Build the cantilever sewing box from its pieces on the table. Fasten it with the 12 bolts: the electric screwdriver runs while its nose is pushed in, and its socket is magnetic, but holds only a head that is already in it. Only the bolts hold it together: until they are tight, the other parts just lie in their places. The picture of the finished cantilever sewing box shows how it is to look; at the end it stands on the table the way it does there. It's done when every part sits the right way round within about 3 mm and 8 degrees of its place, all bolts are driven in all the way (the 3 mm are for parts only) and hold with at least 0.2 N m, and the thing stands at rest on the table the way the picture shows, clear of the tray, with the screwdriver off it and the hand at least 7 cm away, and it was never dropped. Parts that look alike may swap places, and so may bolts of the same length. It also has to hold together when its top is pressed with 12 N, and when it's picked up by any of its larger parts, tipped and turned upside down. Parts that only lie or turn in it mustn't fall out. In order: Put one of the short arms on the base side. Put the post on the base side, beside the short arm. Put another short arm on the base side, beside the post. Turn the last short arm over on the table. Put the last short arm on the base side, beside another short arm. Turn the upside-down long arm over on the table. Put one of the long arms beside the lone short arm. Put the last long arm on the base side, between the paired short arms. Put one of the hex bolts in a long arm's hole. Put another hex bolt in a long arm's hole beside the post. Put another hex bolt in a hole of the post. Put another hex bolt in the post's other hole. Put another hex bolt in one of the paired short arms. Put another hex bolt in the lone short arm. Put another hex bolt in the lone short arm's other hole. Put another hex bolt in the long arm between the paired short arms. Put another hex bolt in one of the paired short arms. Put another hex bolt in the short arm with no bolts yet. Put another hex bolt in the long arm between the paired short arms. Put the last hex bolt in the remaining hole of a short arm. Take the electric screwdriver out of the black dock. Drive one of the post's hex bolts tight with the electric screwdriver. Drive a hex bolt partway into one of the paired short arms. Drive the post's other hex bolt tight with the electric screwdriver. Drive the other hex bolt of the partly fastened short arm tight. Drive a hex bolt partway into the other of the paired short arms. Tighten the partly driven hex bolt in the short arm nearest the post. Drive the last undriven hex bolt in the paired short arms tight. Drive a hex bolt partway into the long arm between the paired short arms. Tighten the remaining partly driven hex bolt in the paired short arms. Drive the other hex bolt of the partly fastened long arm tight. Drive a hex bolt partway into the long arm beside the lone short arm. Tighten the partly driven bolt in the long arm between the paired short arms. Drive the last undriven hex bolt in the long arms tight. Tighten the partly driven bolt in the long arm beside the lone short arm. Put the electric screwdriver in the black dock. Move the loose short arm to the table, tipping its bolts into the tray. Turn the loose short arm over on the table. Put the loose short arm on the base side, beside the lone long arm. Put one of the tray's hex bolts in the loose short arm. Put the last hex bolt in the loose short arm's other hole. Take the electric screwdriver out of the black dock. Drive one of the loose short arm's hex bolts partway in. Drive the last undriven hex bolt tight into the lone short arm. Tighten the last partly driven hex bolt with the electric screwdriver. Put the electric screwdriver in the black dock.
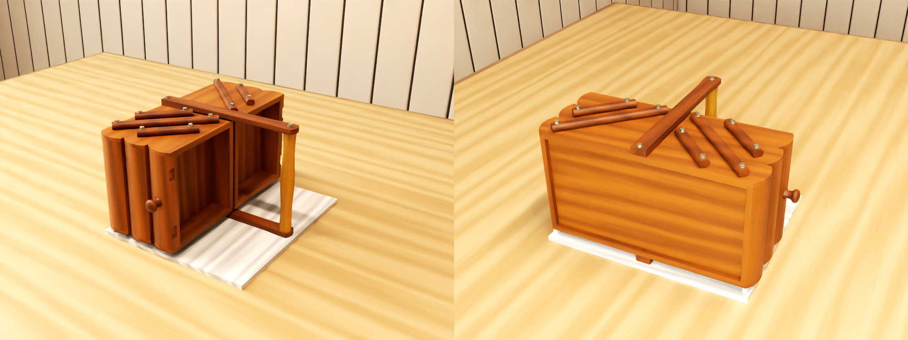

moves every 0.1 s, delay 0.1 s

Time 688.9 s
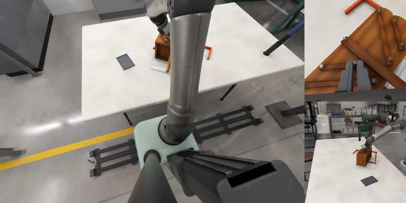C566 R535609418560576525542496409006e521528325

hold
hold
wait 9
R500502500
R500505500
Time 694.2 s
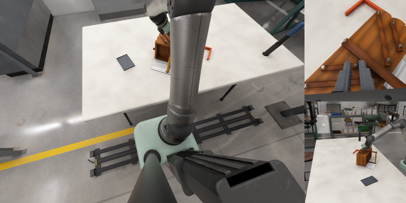C566 R535608418560576525542496409013e521527324

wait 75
R500498500e499495501
R500494500
R500489500e500487501
R500483500e500481501
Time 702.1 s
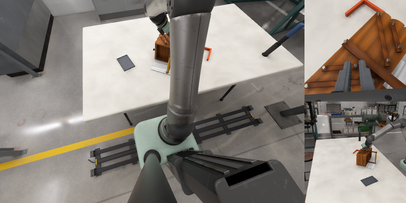C566 R535608418560576525542496409013e521527324

R500477500e500475501
R500474500e500473501
R500470500e500468501
R500467500e500464502
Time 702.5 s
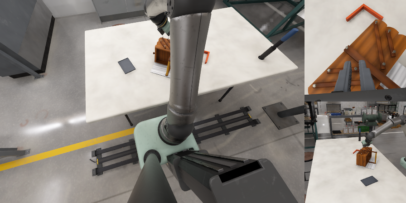C566 R535607418560576525542496409013e521526324

R500466500e500459503
R501465500e499455505
R500466500e499451507
R500468500e499448509
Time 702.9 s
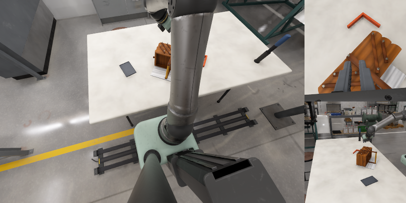C566 R535602418560576525542497409013e521525322

R500470501e499447511
R500473501e498447512
R500478500e498449513
R500484500e498453513
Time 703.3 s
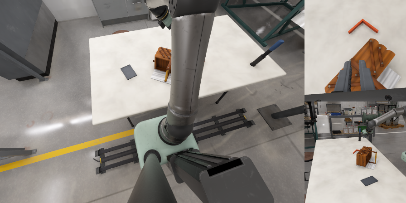C566 R535599418560576525542497409013e522524321

R500490500e498460513
R500495501e499469512
Re499477510
R500501500e499485507
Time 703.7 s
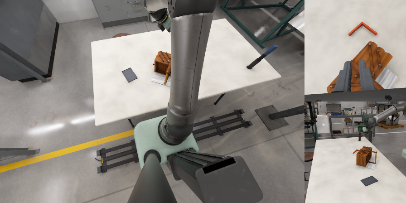C566 R535607419560576525542496409013e521527324

hold
hold
hold
hold
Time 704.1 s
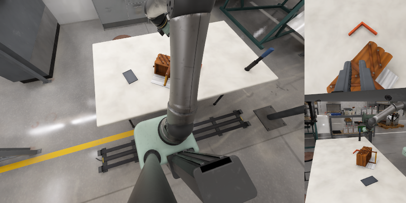C566 R535610418560576525542496409013e521528325

hold
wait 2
B500498500
B500492500
B500483500
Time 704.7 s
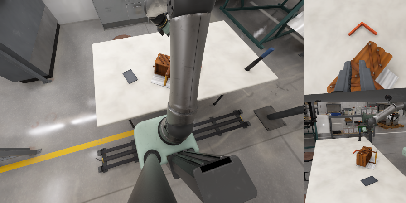C566 R535609419560576525542496409013e522528325

B500473500
B500465500
B500457500
B499449499
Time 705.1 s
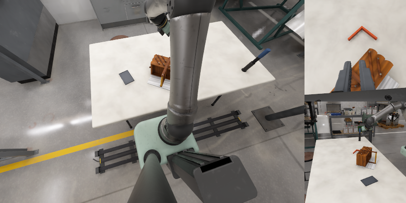C566 R535609418560576525542496409013e524528325

B499443499
B500439500
B500435500
B499433500
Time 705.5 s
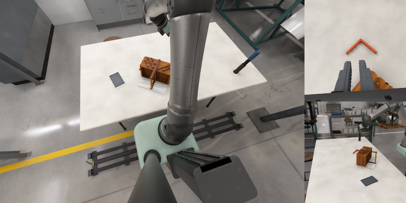C566 R535609418560576525542496409013e525528326

B499432499
B500433499
B499434500
B499437500
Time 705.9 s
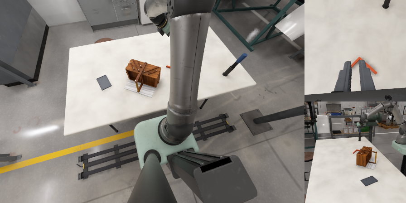C566 R535609418560576525542496409013e521528324

B500442500
B500447500
B500454500
B499461499
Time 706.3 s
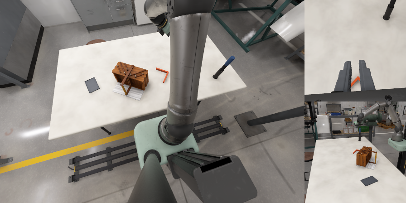C566 R535609418560576525542496409013e521528325

B499470499
B500479500
B500488500
hold
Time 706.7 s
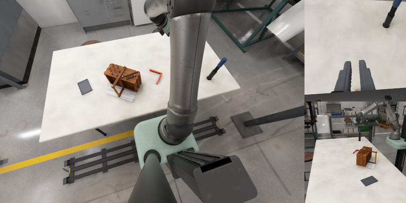C566 R535609418560576525542496409013e521528325

hold
hold
hold
hold
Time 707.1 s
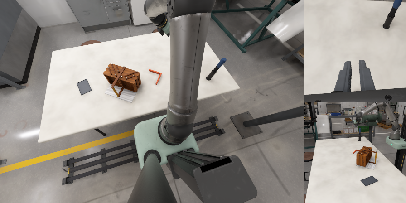C566 R535609418560576525542496409013e521528325

hold
hold
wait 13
R504501500500501500540
R511501499500503501540
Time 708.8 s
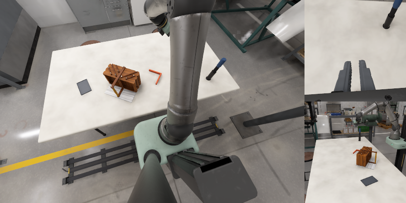C566 R535609418560576524541496409031e521528325

R520502497499505503531
R528503495499507503500
R536505494499509504500
R542506493499510505500
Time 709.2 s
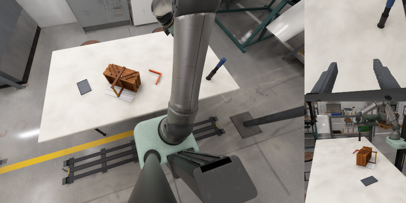C566 R547611417559579517532497405062e526528325

R548505493499512506500
R549506493499512506500
R548507493499512506500
R549508492499512506500
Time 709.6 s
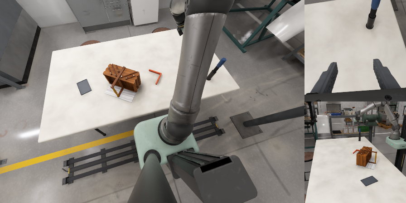C566 R568614414554584506514497401062e534529327

R550508492500512506500
R548509493501513506500
R547509494501513505500
R548509495501512505500
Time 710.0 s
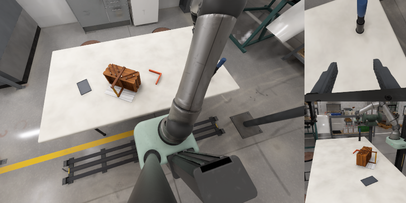C566 R590617411546589496495498400062e544533331

R549509494501512506500
R548509493501512506500
R547511494502512505500
R547512494502512505500
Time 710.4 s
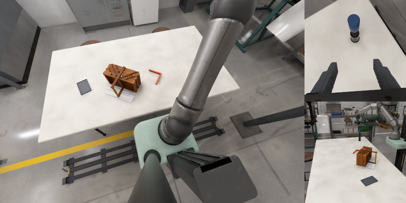C566 R611622408537592490477499403062e556540335

R546512494502512505500
R545512496503511505500
R541513496503510504500
R536513496502509503500
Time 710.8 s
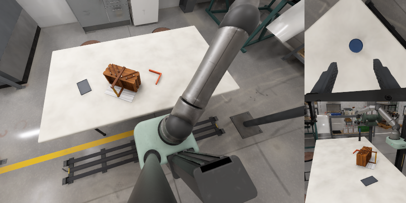C566 R633628406527596488459500409062e568550338

R528513497502507503500
R522513497502506502500
R516513498501504501500
R509512500501502501500
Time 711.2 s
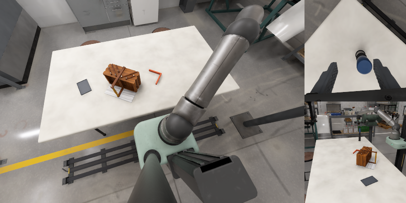C566 R641633405523596488452500412062e576558340

R504509500
R502504499500501500500
hold
hold
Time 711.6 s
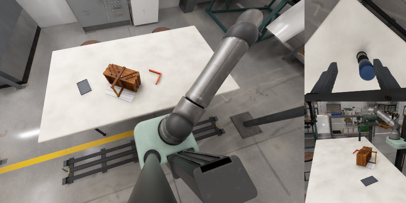C566 R642635405522597488451500413062e577559341

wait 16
R500500500500500500488
R497503499
R493508497
R491513495
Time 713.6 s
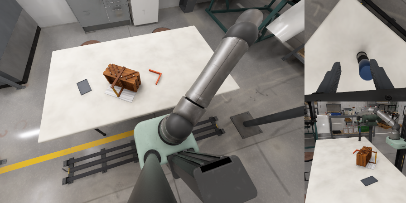C566 R641637404522597487451500413050e576558340

R490518494
R491522495
R491530496
R494540498
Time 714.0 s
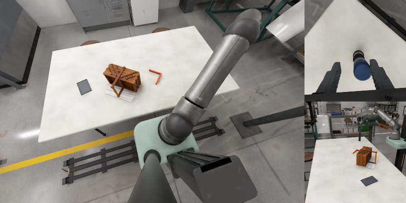C566 R638640403523596488451501413050e575556341

R495550499
R503502504500500500500
hold
R502502502
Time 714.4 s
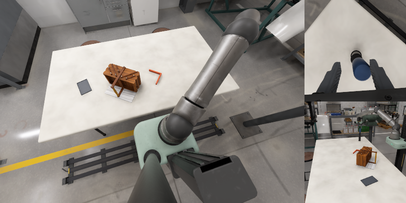C566 R638639402522596485451498413050e575557340

R500502499502500499500
hold
R500502500
R500501500
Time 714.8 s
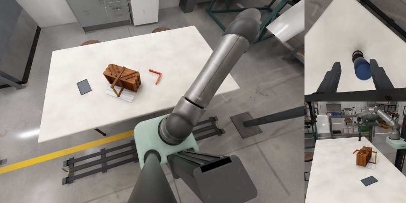C566 R638639402523596487451500413050e574556340

R500500501
hold
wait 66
R500499500
R500497500
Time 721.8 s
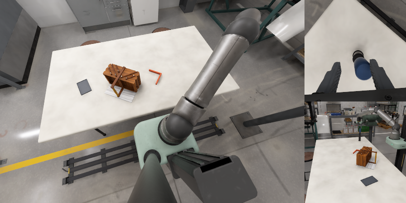C566 R638639402523596487451500413050e574556340

R500495500
R500493500501500501516
R500493500
R500493500
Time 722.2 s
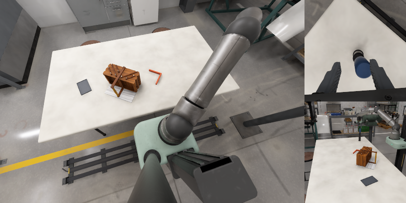C566 R638637403523597488451500413066e574555339

hold
R500498500
hold
hold
hold
